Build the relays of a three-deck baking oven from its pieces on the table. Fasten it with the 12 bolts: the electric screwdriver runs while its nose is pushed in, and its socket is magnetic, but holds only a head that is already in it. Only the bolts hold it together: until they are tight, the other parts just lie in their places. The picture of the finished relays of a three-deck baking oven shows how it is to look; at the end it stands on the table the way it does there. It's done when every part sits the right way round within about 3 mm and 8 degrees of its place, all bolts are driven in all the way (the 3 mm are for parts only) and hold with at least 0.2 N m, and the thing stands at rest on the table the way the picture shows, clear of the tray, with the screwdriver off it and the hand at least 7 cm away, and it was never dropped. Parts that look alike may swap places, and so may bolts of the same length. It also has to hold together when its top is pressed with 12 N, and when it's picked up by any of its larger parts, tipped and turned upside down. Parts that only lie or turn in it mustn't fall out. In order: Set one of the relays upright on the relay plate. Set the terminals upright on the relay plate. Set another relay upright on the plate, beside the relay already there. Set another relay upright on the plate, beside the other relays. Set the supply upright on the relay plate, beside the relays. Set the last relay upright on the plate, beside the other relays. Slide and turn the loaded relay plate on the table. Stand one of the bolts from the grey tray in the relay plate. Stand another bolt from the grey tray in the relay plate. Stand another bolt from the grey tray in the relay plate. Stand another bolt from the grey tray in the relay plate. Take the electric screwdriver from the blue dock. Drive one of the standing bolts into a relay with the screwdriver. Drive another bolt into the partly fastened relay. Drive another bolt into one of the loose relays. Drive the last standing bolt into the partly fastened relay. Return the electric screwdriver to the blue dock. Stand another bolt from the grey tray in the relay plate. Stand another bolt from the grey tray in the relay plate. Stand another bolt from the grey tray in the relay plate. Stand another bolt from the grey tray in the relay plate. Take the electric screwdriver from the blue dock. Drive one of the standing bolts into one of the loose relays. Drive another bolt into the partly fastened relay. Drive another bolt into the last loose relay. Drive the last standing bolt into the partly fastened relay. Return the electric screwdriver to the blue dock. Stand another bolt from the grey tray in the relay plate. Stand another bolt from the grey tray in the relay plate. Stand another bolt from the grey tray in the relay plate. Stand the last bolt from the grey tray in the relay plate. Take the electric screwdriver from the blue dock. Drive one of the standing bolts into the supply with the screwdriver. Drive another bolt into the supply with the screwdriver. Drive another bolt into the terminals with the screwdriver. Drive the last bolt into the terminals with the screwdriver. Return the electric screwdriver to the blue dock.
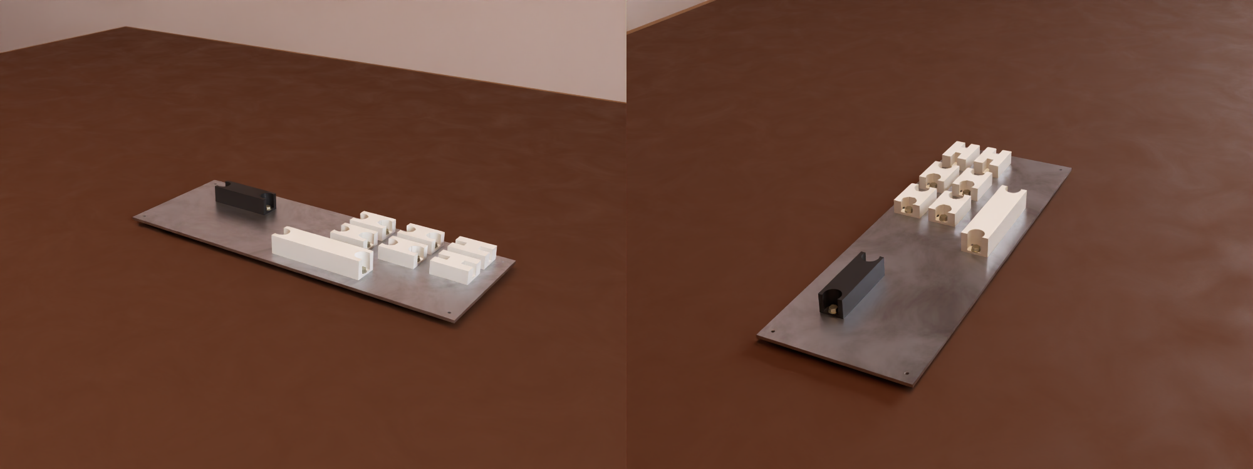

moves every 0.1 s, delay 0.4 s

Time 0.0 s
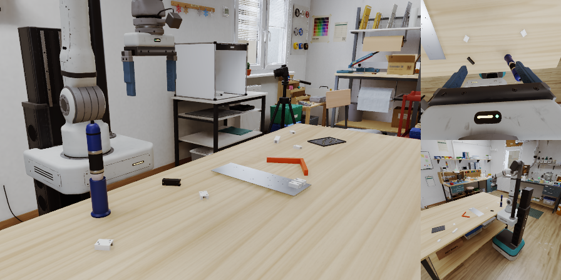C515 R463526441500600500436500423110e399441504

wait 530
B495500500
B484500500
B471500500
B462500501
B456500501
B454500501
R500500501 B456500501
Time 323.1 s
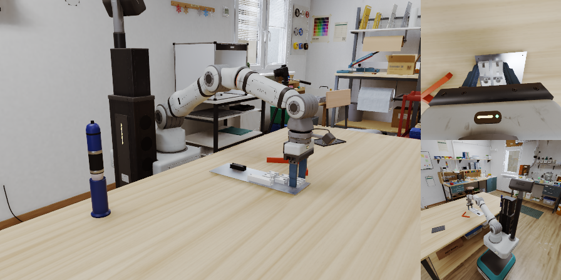C515 R563599481501600500439501421052e505525552

R486498529501482501500
R486499529500481501500
R486500529500482501500
R486499529500482501500
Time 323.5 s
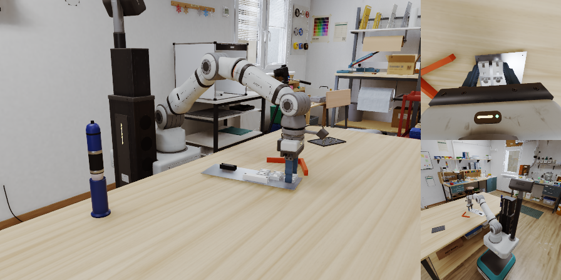C515 R560599490501600499456500410052e503515558

R485499528501483501500
R484497527501483501500
R482498526500484501500
R481498526500484501500
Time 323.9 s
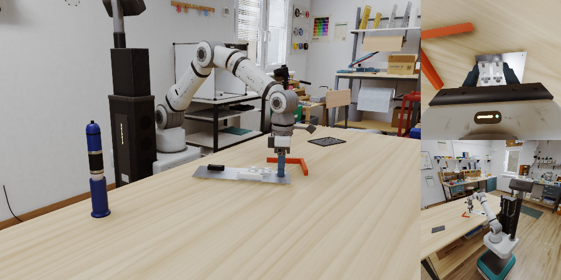C515 R554599502501600500482500402052e498504566

R480499526500484501500
R479499525500484501500
R478499524500485501500
R478498522500485501500
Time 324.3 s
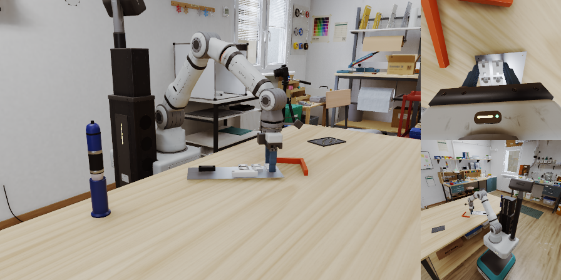C515 R547598513501600500507500400052e493496574

R478498521500485501500
R478498521500485501500
R479499521500485501500
R482499521500487501500
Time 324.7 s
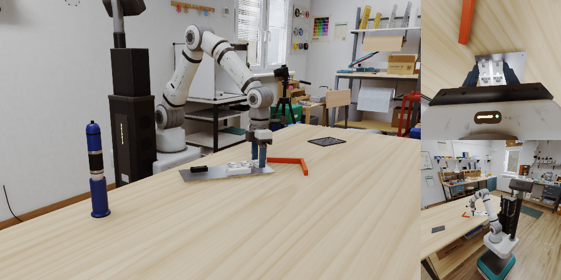C515 R538598524501600500530500404052e487489581

R486500522500488500500
R491501522500490500500
R497501522500492500500
R501500523500494500500
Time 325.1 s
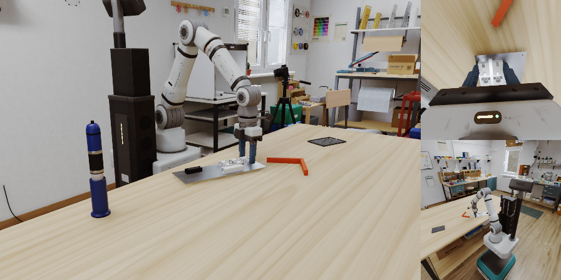C515 R530598533500600500550500413052e481483587

R504499523500496500500
R507499522501497500500
R510499519
R511499517
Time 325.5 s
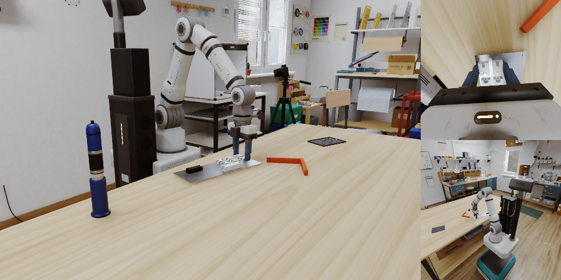C515 R527599542500600500562500421052e478480593

R511499515
R508498513
R506498511
R504499507
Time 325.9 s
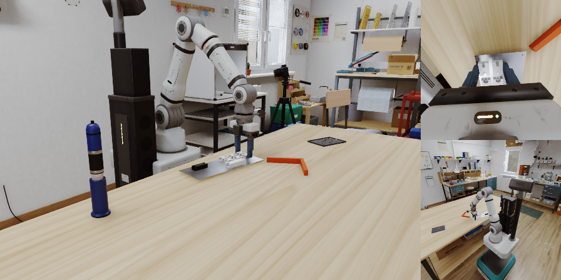C515 R530599550501600501565500424052e477479597

R504500505
hold
hold
hold
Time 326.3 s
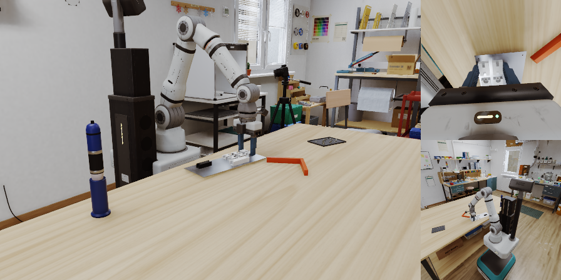C515 R533598556501600501565500424052e478479599

hold
hold
hold
R500499500
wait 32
R501499498
R502499497
R503499496
R504499495
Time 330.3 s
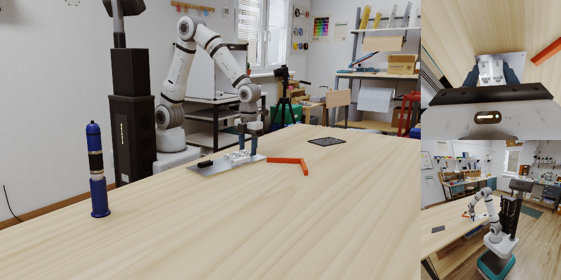C515 R534598557500600501564500424052e479479600

R504499495499499500500
R504499496
R503499497
R502500497
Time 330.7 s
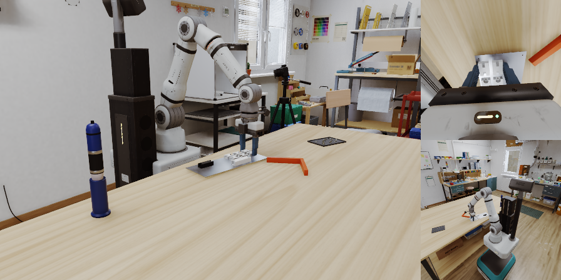C515 R535598555500600501564501423052e479479599

R502500497
hold
R503500497
R500500500
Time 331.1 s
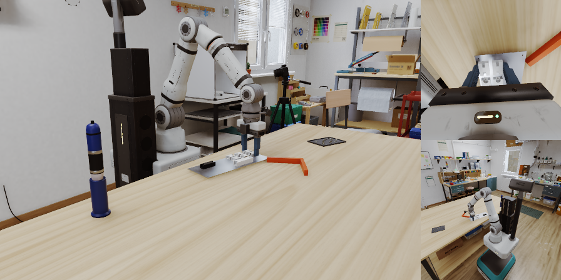C515 R536598554500600501565500424052e480480598

hold
R500500500500500500500
hold
hold
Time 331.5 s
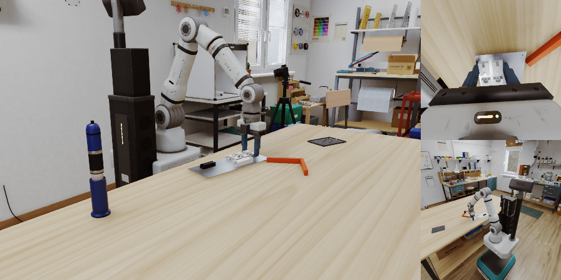C515 R536599554500600501565501424052e481480598

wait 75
R501499500500500500515
R501499500500500500512
hold
hold
R500499500
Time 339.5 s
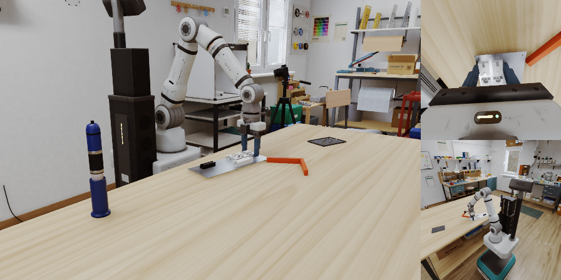C515 R536599554500600500565500424052e481480598

R500496500
R501492500
R503488502500499500500
R507485504499497500494
R516484508497494499500
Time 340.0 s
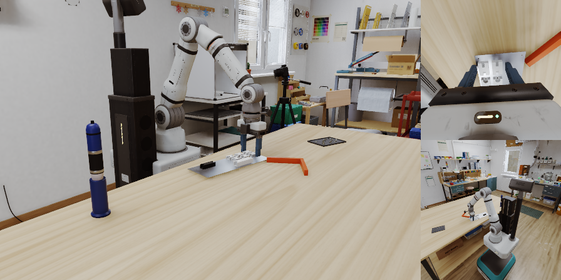C515 R537598554500600500565500424064e481480598

R525487512496491499490
R535494516495488499500
R542499519494485498496
R547501522493483498500
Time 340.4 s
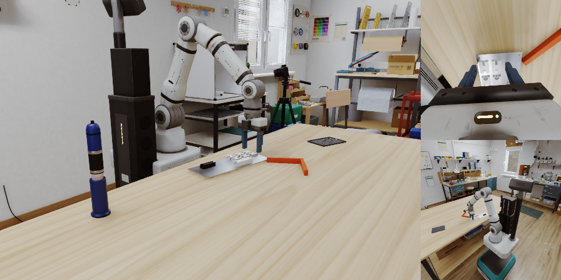C515 R538594554500600500566500425064e479479600

R549501524492483499496
R549501524492483500500
R548501524492483500496
R548499523492483500500
